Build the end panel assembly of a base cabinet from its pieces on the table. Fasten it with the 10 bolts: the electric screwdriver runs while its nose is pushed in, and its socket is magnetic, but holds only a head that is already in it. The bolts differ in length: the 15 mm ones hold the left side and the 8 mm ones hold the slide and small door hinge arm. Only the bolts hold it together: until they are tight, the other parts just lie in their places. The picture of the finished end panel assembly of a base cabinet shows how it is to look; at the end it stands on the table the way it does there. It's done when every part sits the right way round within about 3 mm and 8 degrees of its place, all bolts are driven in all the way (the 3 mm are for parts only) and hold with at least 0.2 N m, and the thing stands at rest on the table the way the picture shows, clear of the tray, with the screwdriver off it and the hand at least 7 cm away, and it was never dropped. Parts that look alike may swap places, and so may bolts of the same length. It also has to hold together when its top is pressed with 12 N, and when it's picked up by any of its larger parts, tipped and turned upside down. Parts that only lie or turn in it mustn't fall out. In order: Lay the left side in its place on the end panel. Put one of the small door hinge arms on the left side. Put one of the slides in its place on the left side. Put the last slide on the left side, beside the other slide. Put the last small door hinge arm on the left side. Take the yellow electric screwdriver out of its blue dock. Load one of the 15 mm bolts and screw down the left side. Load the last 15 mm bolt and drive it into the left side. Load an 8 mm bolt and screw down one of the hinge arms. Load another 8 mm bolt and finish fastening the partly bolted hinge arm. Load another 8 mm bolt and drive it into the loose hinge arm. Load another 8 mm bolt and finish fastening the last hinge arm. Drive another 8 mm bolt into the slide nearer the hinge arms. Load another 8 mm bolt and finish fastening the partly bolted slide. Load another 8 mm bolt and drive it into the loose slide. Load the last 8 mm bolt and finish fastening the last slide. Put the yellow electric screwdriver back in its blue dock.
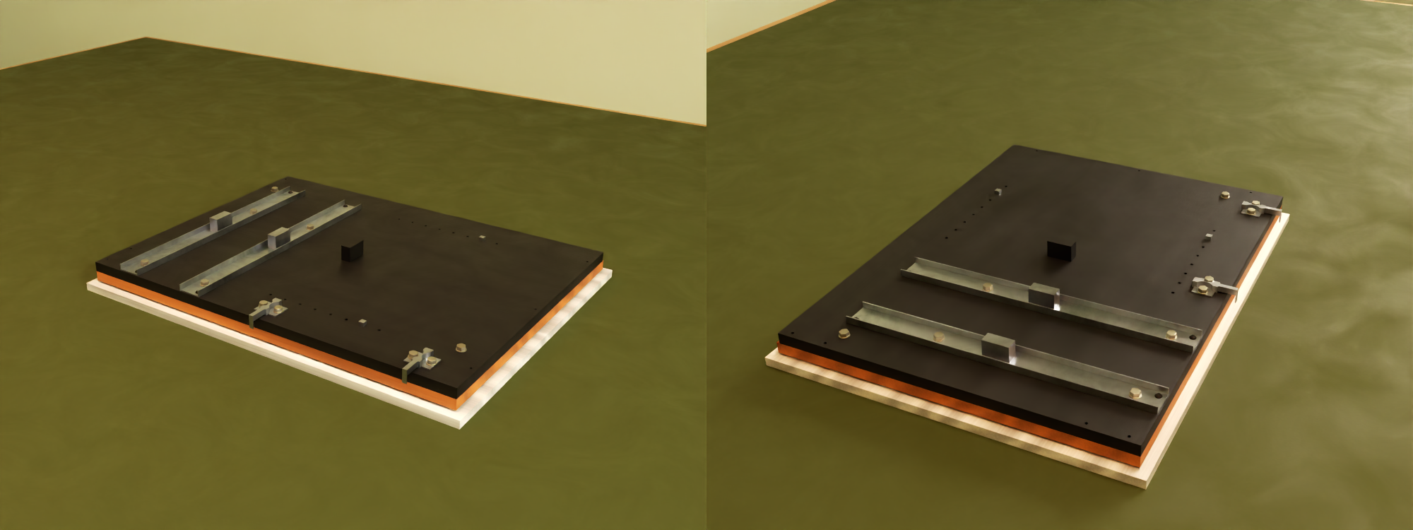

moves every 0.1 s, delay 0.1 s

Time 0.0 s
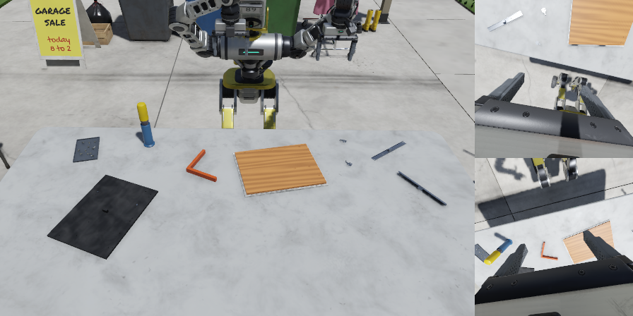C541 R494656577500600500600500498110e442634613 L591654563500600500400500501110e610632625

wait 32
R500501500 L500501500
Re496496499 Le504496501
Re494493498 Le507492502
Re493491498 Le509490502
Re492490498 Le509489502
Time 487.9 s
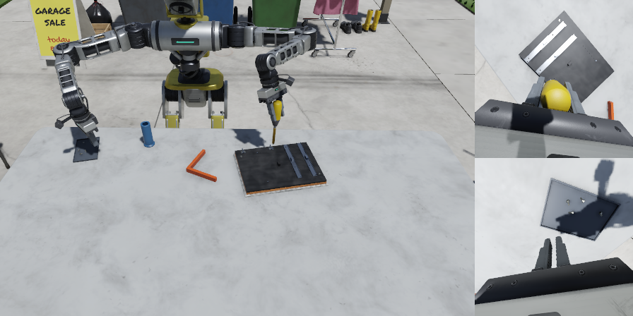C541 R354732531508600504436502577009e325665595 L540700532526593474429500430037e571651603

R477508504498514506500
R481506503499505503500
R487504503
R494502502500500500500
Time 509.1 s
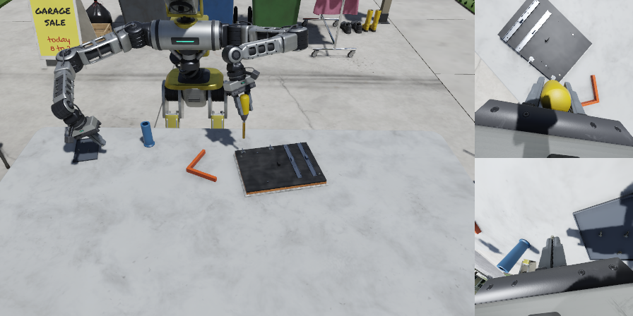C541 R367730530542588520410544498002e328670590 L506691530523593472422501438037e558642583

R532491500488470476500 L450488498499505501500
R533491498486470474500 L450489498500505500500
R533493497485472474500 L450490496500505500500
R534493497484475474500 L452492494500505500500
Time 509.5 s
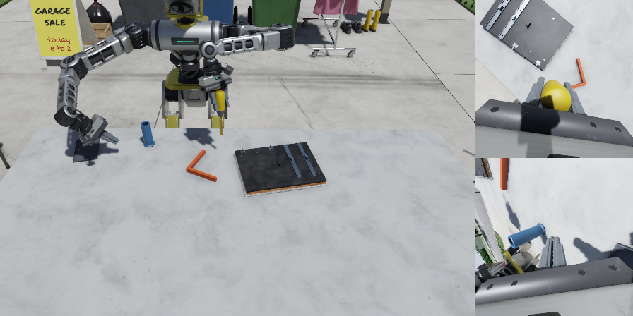C541 R383726530564571530449568448002e335677583 L481686529521593470417501444037e538635568

R533493498482477474500 L452494495500505501500
R532494500481479473500 L449494496499506501500e457492485
R531494501480481473500 L448492496499506500500
R530494500479483472500 L449490496500505500500
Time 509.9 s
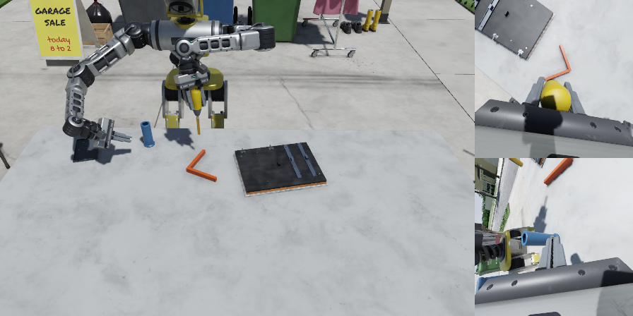C541 R396723529577553536493563423002e340682580 L461684527518593468413500450037e524633563

R531494498478485472500 L450491498500505500500
R531495496477487472500 L451493499499505501500
R530496496478490473500 L456496499499504501500
R530498497479492475500 L462499498500503500500
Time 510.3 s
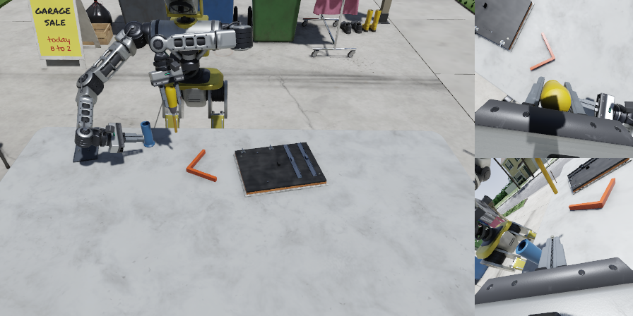C541 R409721528587529540532528409002e348690577 L439681526516593467410500457037e504631559

R529499498484495481500 L467501498
R526499499491497489500 L472502498
R519500499496499495500 L480502498
R510500499 L490501499
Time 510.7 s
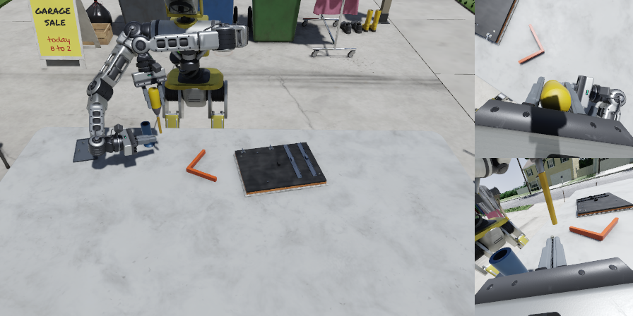C541 R421720528590515541542501409002e358696574 L426682525516593467409501458037e489632560

R504500499499500500500 L497500500
R501500500
L500499500
hold
hold
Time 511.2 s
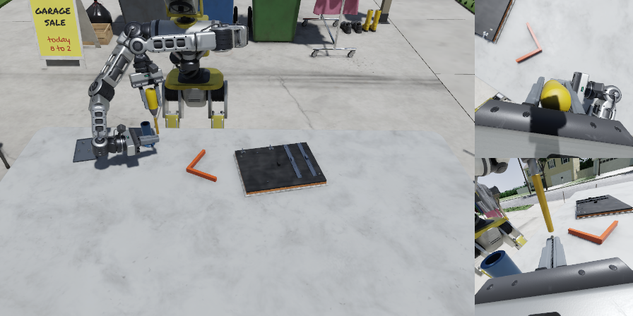C541 R423721528590515541542500409002e359696574 L424682524515593467409500458037e486633560

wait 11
L500500500
L499501501
L499504501
L499506501
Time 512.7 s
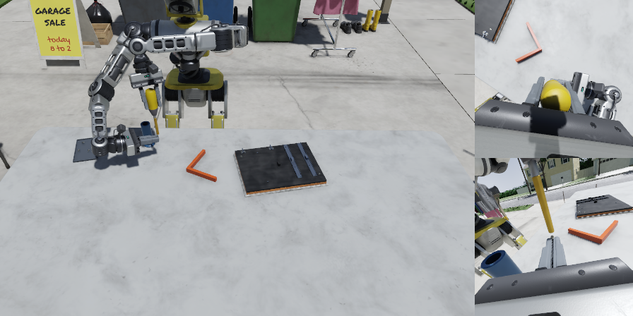C541 R423721528590515541542500409002e359696574 L424683524515593467409500458037e486633560

L499506500
L499504500
R500499500 L499504501
L500505501
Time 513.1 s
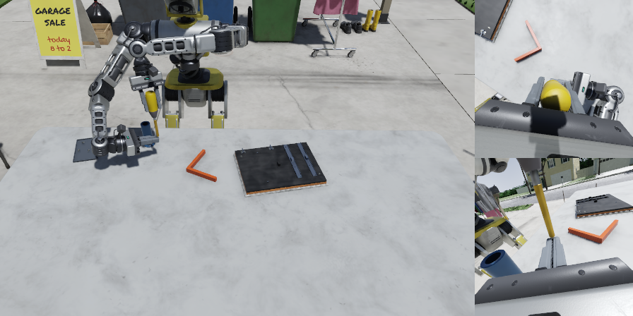C541 R423721528590516541542500409002e359696574 L423686524515593467409500458037e485635560

L500506500
L500506500
L500506500
hold
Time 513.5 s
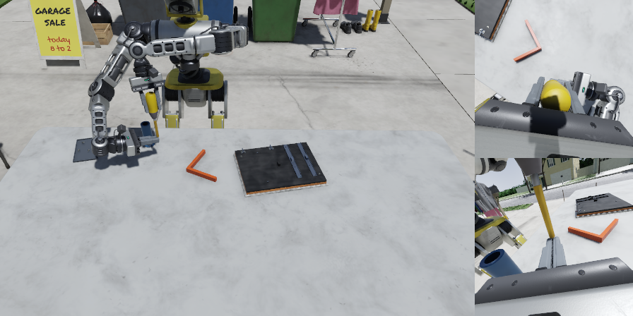C541 R423721528590516541542500409001e359696574 L423687524516593467409500458037e485635560

hold
hold
hold
hold
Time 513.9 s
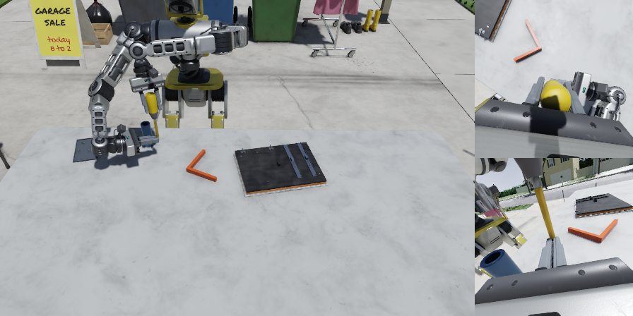C541 R423721528590516541541500409002e359696574 L423687524516593467409500458037e485635560

hold
hold
hold
hold
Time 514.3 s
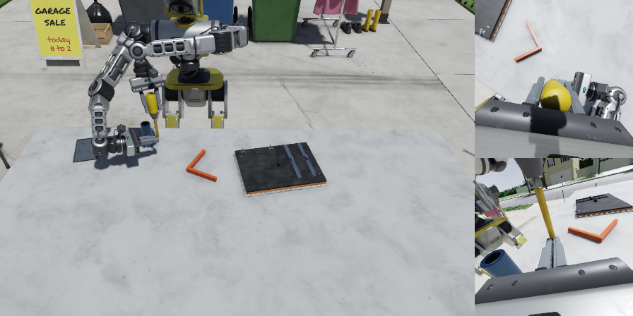C541 R423721528590516541542500409002e359696574 L424687524516593467409501458037e485635560

hold
hold
hold
R500498500500500499514
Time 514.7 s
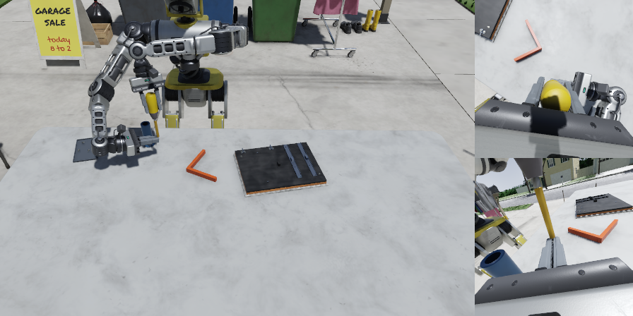C541 R423721528590516541542500409002e359696574 L424687524516593467409501458037e485635560

R500498500501500499512
hold
L501498500
R500502501500500500500 L500495500
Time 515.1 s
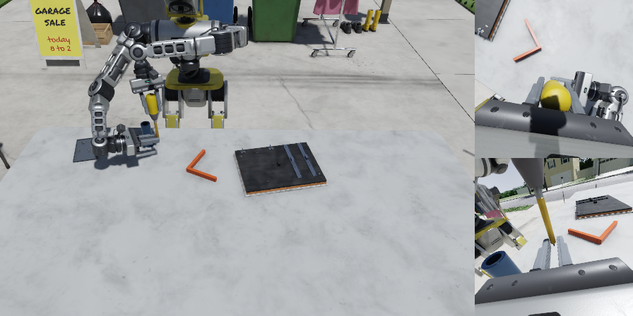C541 R423720527590515541542500409014e359696573 L423688524515593467409500458037e485636559

R499501500 L500493500
R497500499 L500492500
R492498497 L506492501500499500500
R485497494501500501496 L515492502500498500500
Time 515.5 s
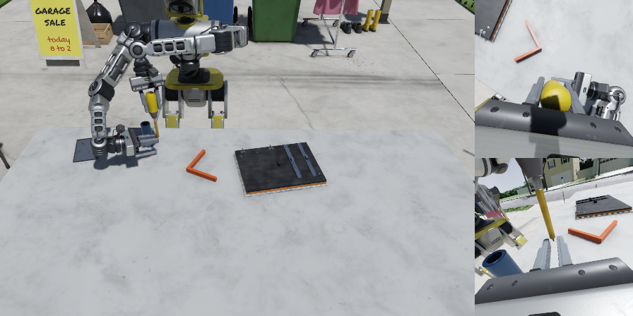C541 R422720527590515541542500409014e359696573 L424686524516593467409500458037e485635560

R480497494505501505500 L528494502500496500500
R480497495511503510500 L541496502500493500500
R481499498518505516500 L549496503500492500500
R482503501524507522500 L552496504500492500500
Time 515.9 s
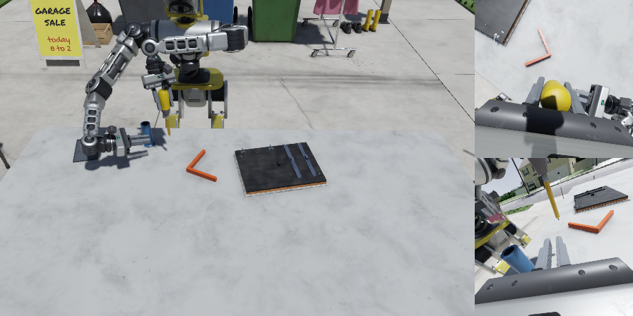C541 R413719525589522540536521409010e356691572 L441683525518593468413500450037e502632559

R483504502527510524500 L553497504500492500500
R483504502527512525500 L554499504500492500500
R483503502527513525500 L553501504501492499500e545498511
R483502502526514524500 L552502504501491499500
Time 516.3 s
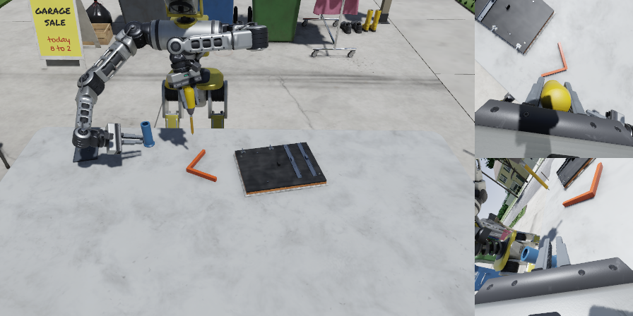C541 R406721525585537538510560420010e351688574 L462683527521593470419499441037e518632561

R483502502525516524500 L553503505500491500500
R483503502525518524500e484483505 L557504506500491500500
R483502501524519523500 L556505505500491499500
R482502501523520523500 L552505503500492499500
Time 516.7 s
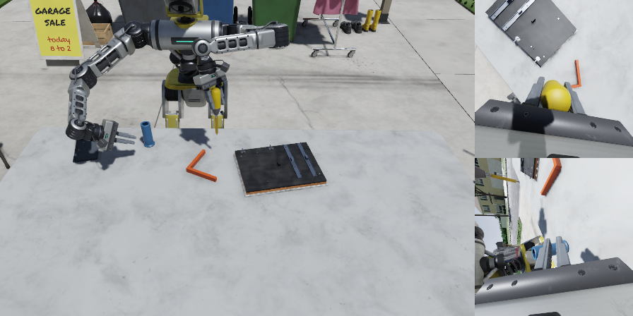C541 R398722526576555535461581456010e342679577 L489686530526593474429500430037e542635571

R482503501523522522500 L549505502500492500500
R482503502522524522500 L549506501501492500500
R482503502521524522500 L551506502501492500500e530509527
R482504501519525521500 L553506504500492500500
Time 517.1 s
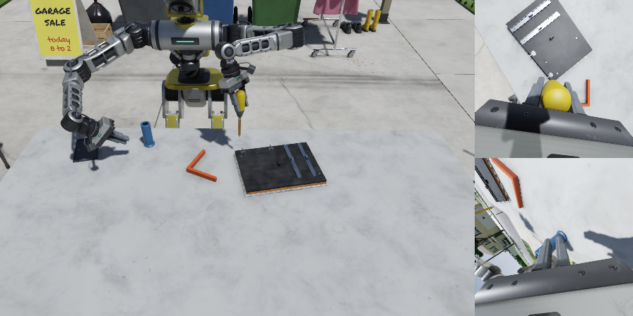C541 R391723526568567531430572496010e339675579 L508688530528593477437500423037e553638579

R482505501518527521500 L552507505499492499500
R482505501518528521500 L550507505500492499500
R481504501516529520500 L551507505500492500500
R481504502515530519500 L552506505500492500500
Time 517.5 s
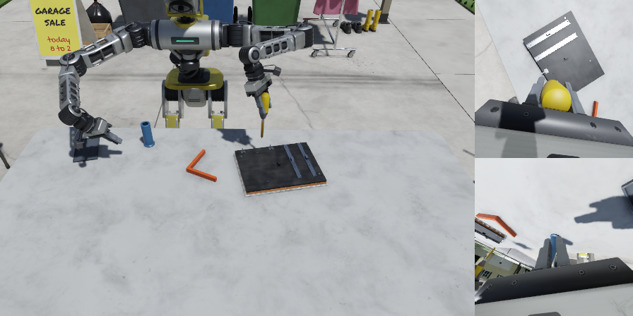C541 R381726527553581524422537550010e334669582 L534692533531593481448500415037e567646596

R481504502514531518500 L548507505500492500500
R481504501513532518500 L542509503500493500500
R481503501511532518500 L529511502500495499500
R481503501510533517500 L515513502
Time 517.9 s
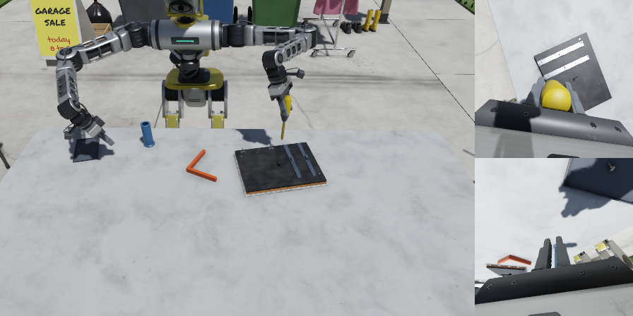C541 R373728527539590518449505586010e331665585 L553697535533593484457500410037e572650605

R480504500508534516500 L505510501500499500500
R481504499507535516500 L502505500
R482504500506535515500 L500502500
R482504502504535514500
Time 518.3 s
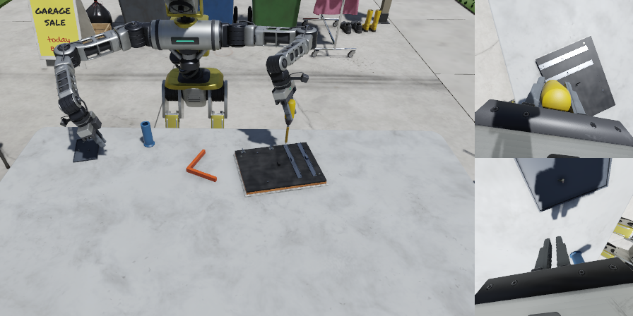C541 R365729527526596512494489599010e329663587 L554700535533593484458500409037e572651606

R487503502502525510500 L499499500
R495501501501510504500
hold
R500500500
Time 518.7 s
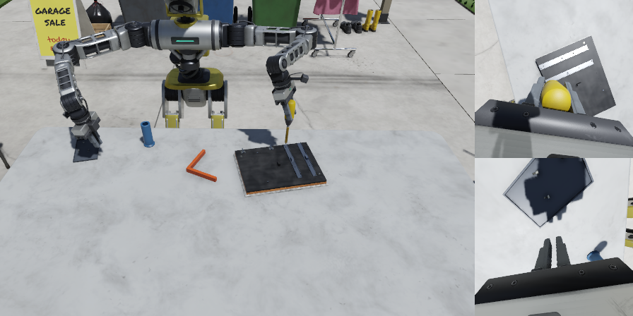C541 R361730528518598508524487596010e327662590 L554700535533593484458500409037e572651606

R500500500500500500500
hold
hold
R496502501500508503500
R488504501500523508500e497495504
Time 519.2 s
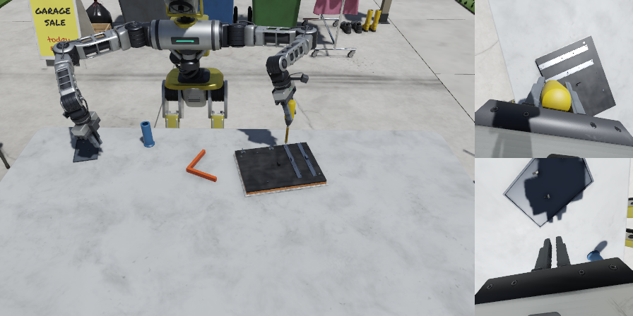C541 R361730528517598508525488596010e327662590 L554700535533593484458500409037e572651606

R483505501500533511500
R482505501499534511500
R482505501498528509500
R482505502498519506500
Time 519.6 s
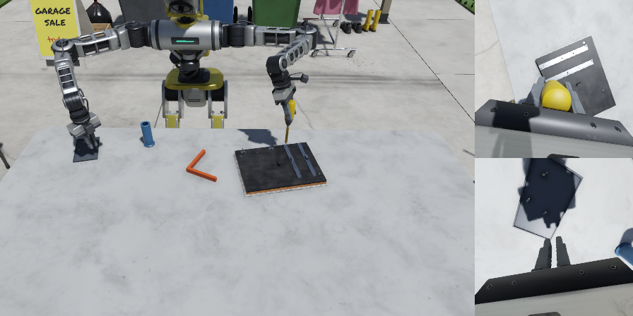C541 R353733528503600502570497571010e326660592 L554700535533593484458500409037e572652606

R483505502499511503500
R486505502
R490503501
R495502501
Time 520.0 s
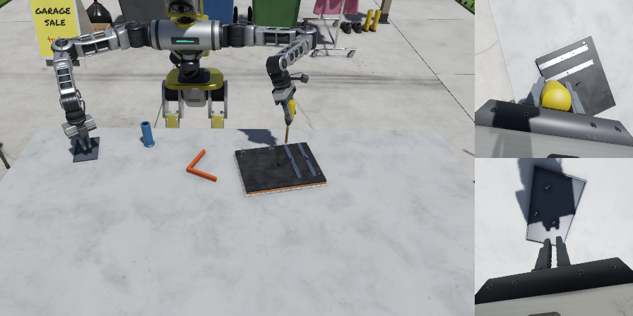C541 R347734529500600501577500564010e325661594 L554700535533593484458500409037e572652606

R498501501
hold
hold
hold
hold
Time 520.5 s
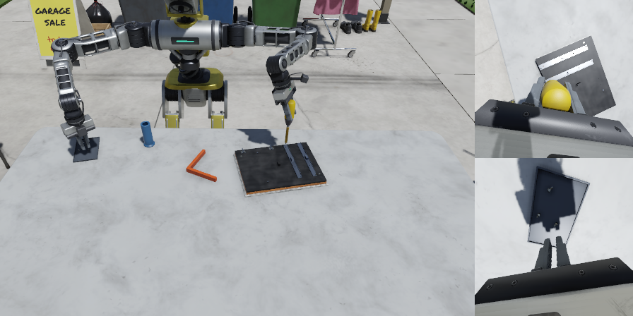C541 R346735529500600501577500564010e324661595 L554700535533593484458500409037e572652606

hold
hold
hold
hold
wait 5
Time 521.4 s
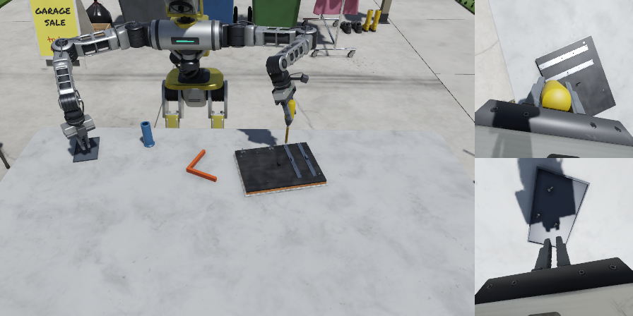C541 R346735529500600501577500564010e324661595 L554700535533593484458500409037e572652606

hold
hold
hold
hold
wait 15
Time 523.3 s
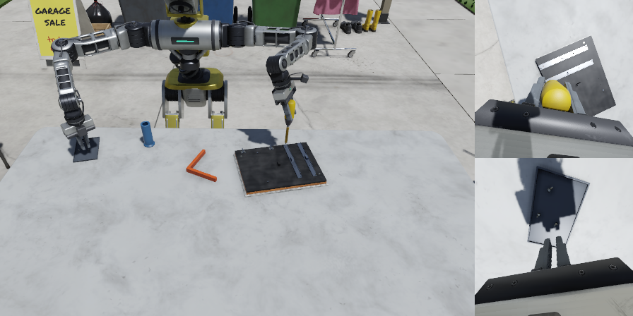C541 R346735529500600501577500564010e324661595 L554700535533593484458500409037e572652606

hold
hold
hold
hold
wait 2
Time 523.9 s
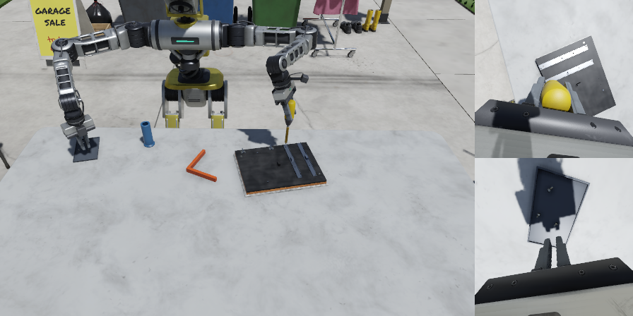C541 R346735529500600501577500564010e324661595 L554700535533593484458500409037e572652606

hold
hold
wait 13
R500500500500497500500 L500500500
R500500500500492500500 L501502500
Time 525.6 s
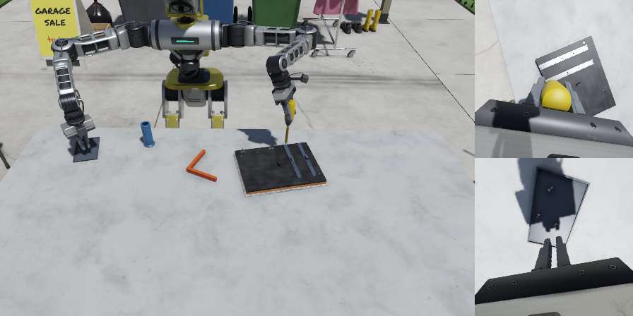C541 R346735529500600501575500566010e324661595 L554700535533593484458500409037e572652606

R500500500500483500500 L501504501
R499499500500472500500 L501506501
R499499500500464500500 L500506500
R499500500500462500500 L500504499
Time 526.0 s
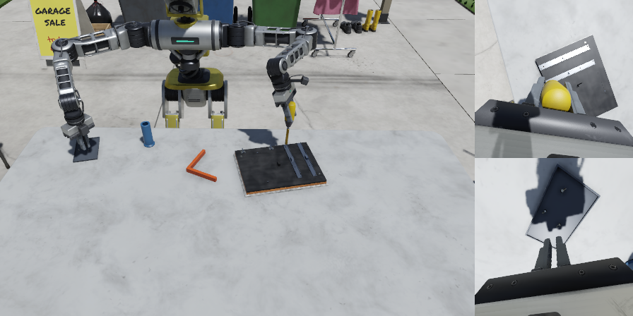C541 R346734529500600501545499590010e324661595 L555703535533593484458500409037e572652607

R500501500500462500500e500497499
R500500500500461500500 Le500496500
R500499500500461500500
R499501501500462500500
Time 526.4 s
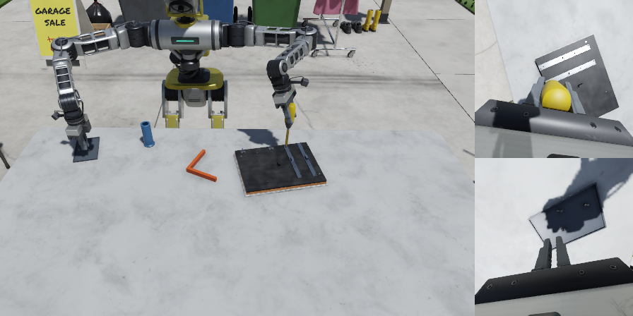C541 R346734529500600501495499600010e324660594 L555703535533593484458500409037e572652606

R499502501500461500500
R499500500500461500500
R499499500500461500500
R499499500500461500500
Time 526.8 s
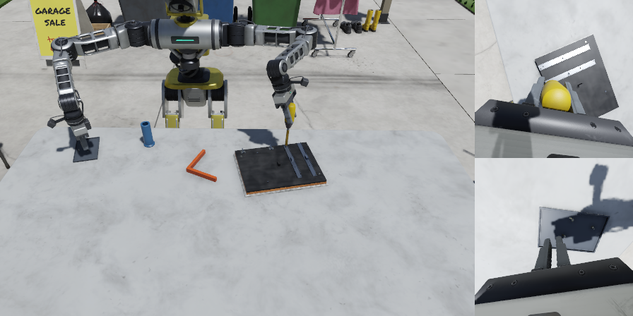C541 R346735529500600501440499580010e324660594 L555704535533593484458500409037e572651606

R499500500500462500500
R499500500500462500500
R499500500500461500500
R499500500500461500500
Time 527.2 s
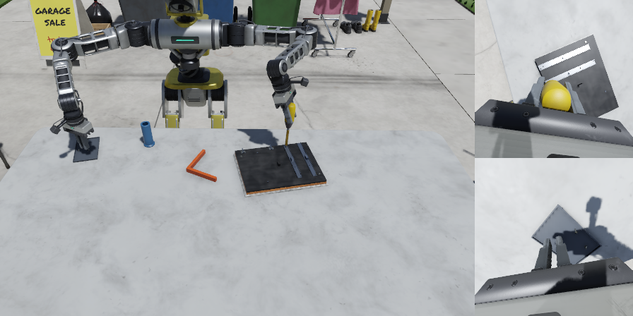C541 R346735529500600501403499526010e324660595 L555704535533593484458500409037e572651606

R500500500500461499500
R500500499500462499500
R499500500500462500500
R500500500500461500500
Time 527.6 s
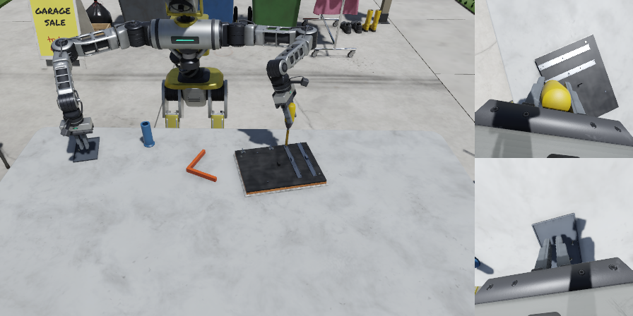C541 R346735528500600501403500475010e324661595 L555704535533593484458500409037e572651606

R500500500500460500500
R500500500500459500500
R500500500500459500500e500497500
R499500500500460500500
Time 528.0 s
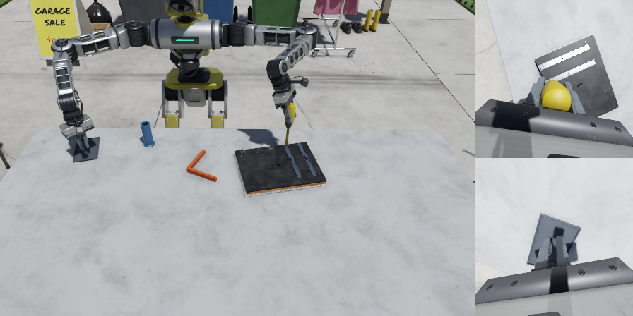C541 R346735529500600501442501419010e324660595 L555704535533593484458500409037e572651606

R499500500500461500500
R499500500500461500500
R499500500500461499500
R499500500500461499500
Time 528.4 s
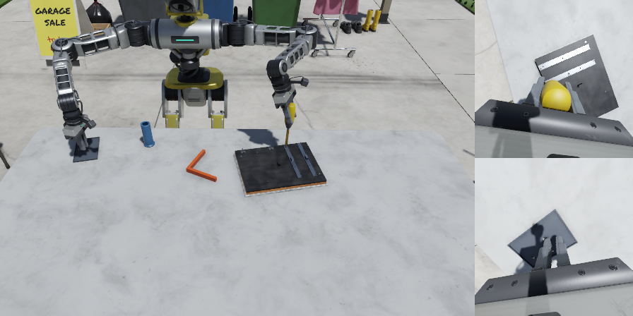C541 R345735529500600501490501400010e324660595 L555704535533593484458500409037e572651606

R499500500500461500500
R499500500500461500500
R499500500500462500500
R499500500500462500500
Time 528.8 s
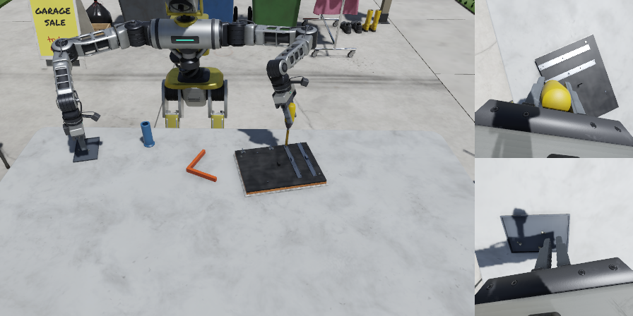C541 R345735529500600501554500416010e324661595 L555704535533593484458500409037e572651606

R500500500500461500500e500497499
R500500500500461500500
R500500500500462500500
R499501501500462500500
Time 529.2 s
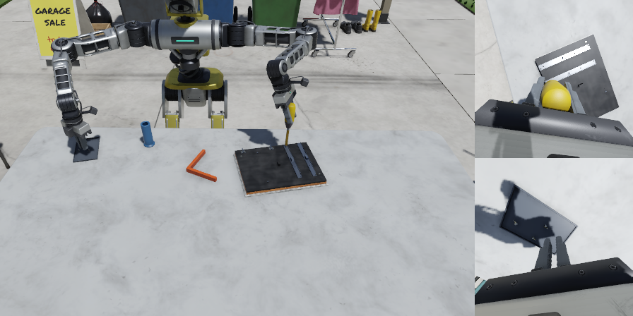C541 R345735529500600501588500453010e324660595 L555704535533593484458500409037e572652606

R499501501500469500500
R500501500500480500500
R500501500500489500500
R500500500
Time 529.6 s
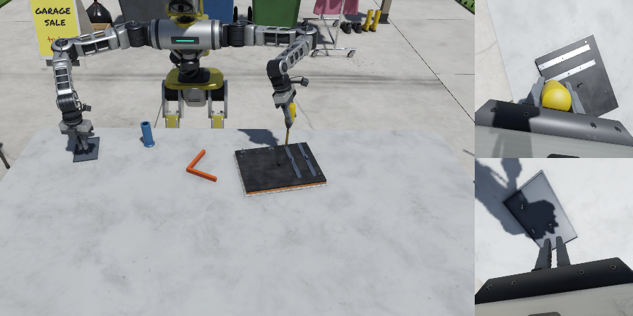C541 R344735529500600501600500491010e324661595 L555704535533593484458500409037e572652606

hold
hold
R499500500
hold
hold
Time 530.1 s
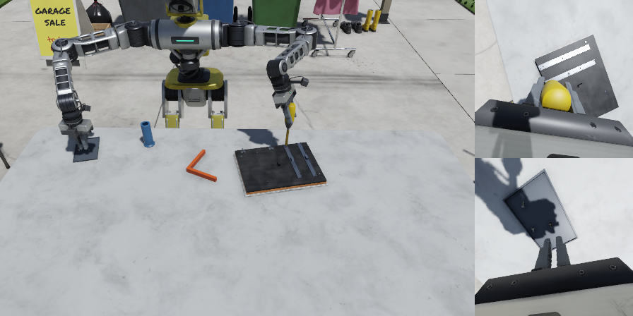C541 R344735529500600501600500493010e324661595 L555704535533593484458500409037e572652606

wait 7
L500500500
L500502500
L500503501
L500502501
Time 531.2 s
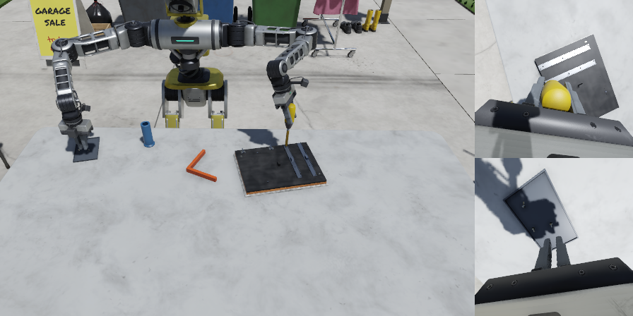C541 R344735529500600501600500493010e324661595 L555704535533593484458500409037e572652606

L500502500
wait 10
L500500500
L500501500
L501502500
L504502500
